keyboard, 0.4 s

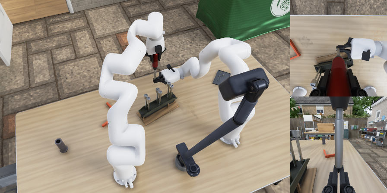R 52 1127 995, -94 -1 -35, -35 0 94, 4. L 38 923 990, 1 100 -1, 94 -1 35, 34. Camera 1256, -2 80 61, 100 2 0

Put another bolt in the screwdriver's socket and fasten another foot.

R> z2 L> a1 r8 s5 x34
